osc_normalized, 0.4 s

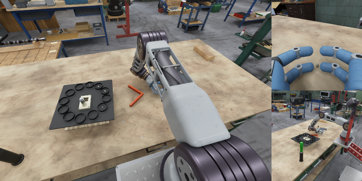R 744 -167 27, -78 -56 -26, -58 81 0, 12, tips 19 -14 131, 18 14 131, -18 14 131, -18 -14 131. Base. Head -16 48. Camera 290 168 614, 64 -18 -74, -27 -96 0

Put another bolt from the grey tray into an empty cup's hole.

[-0.008, -0.004, -0.012, 0.000, 0.000, 0.000, 0.83, 0.000, 0.000, 0.000, 0.000, 0.000, 0.000, 0.000, 0.000, 0.000, 0.000, 0.000, 0.000, 0.000, 0.000, 0.000, 0.000, 0.000]
